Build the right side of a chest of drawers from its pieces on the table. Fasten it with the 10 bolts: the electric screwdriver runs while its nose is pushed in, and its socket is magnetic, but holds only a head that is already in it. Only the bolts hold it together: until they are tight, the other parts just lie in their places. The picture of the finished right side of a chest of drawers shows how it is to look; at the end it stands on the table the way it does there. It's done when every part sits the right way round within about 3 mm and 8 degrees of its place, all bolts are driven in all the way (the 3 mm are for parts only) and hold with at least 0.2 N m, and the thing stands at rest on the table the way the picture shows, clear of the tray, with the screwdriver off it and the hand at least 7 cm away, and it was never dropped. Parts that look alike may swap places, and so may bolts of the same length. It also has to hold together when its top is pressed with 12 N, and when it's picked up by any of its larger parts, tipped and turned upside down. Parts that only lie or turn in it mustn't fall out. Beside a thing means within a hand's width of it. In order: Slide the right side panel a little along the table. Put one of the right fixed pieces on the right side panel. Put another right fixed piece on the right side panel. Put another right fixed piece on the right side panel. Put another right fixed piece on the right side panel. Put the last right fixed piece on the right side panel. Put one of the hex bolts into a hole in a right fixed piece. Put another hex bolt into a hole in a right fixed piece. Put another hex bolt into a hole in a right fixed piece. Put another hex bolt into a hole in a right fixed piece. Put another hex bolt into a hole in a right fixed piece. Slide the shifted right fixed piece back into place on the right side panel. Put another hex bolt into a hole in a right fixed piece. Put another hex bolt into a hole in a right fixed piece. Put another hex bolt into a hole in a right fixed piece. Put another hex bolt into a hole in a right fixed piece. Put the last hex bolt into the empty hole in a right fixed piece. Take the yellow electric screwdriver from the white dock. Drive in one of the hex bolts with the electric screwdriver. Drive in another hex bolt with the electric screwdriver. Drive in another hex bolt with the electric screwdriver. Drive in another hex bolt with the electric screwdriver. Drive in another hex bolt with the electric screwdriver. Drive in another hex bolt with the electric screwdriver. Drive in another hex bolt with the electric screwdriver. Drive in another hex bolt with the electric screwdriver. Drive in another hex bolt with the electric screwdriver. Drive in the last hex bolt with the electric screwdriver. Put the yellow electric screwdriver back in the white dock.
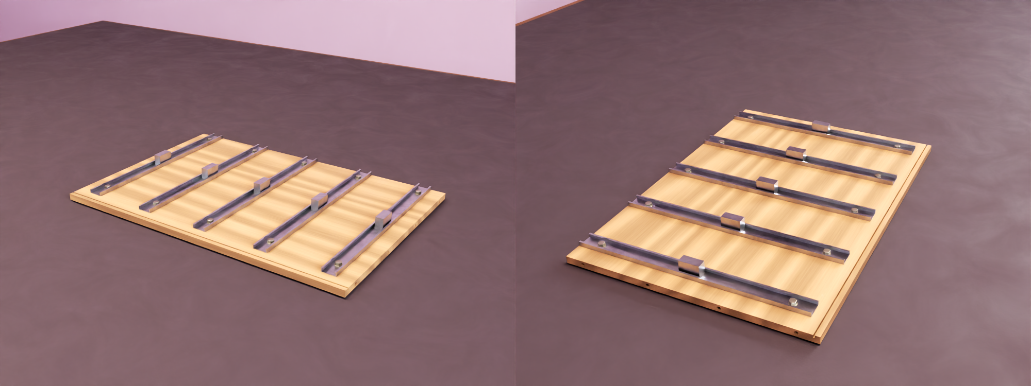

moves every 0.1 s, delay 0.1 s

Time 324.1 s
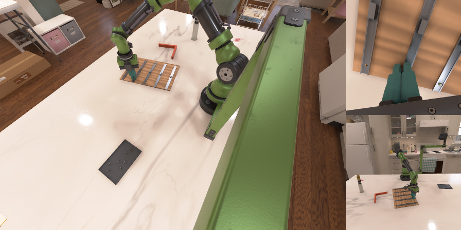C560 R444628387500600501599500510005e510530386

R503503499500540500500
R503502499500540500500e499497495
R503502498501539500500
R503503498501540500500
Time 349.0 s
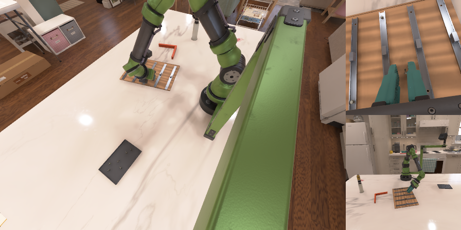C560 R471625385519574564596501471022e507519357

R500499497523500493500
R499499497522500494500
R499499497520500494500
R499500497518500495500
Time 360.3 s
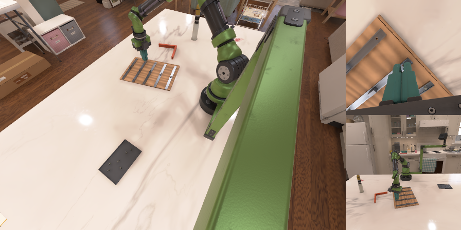C560 R456625424499600501575500567005e521532396

R496505504
R499504502
R500503500
hold
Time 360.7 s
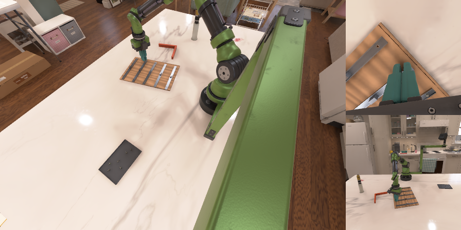C560 R455627426499600501575500567005e519534397

hold
R499501500
hold
R500500501
R501500501
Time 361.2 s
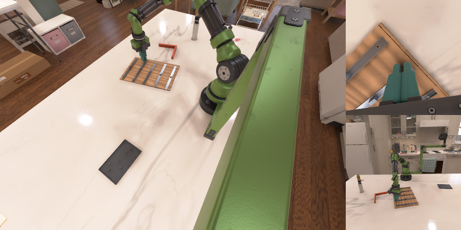C560 R454627426499600501575500567005e519535397

hold
R501501499
hold
R500501500
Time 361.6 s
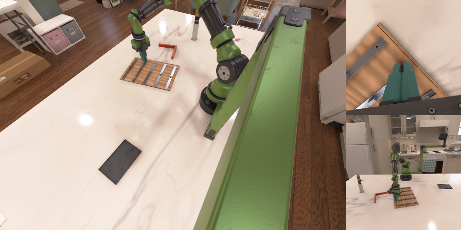C560 R455627426499600501575500567005e519535397

R499502501
R499503501
hold
R500501500
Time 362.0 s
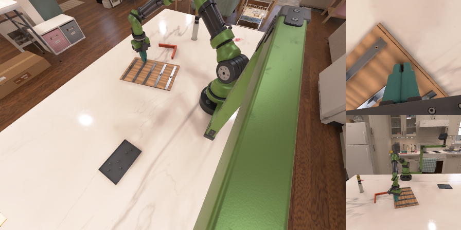C560 R455628426499600501575500566005e519535398

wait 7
R500501500
hold
hold
hold
hold
hold
R499501500
hold
R499501501
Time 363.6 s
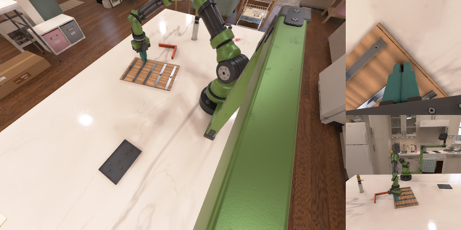C560 R455628426499600501575500566005e518535398

hold
R500501501
hold
R501501501
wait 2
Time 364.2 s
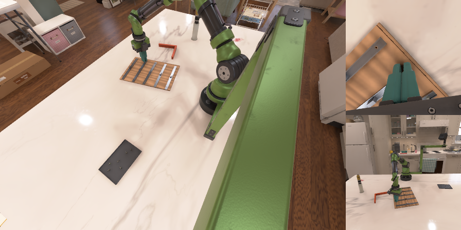C560 R455628426499600501575500567005e519535398

R501502500
hold
R500502500
R500502501500503499500
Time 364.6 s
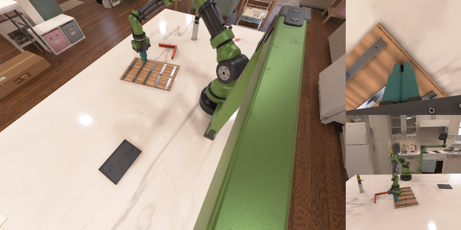C560 R455628426498600501575500567005e519535398

R500503501500508499500
R501503502500518500500
R502502501500527500500
R503503501501534500500
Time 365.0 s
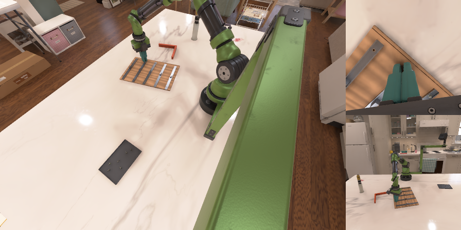C560 R455628426500600501583500556005e518535397

R503503501501538500500
R503503501500540500500
R503502500500540500500
R503502499501540500500
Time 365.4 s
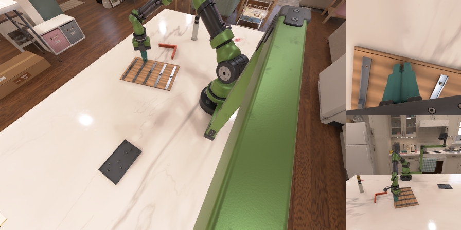C560 R456628427500600501600500507005e517534395

R503502499501540500500e497497495
R503502498500540500500
R503502497500540500500
R502502497500540500500
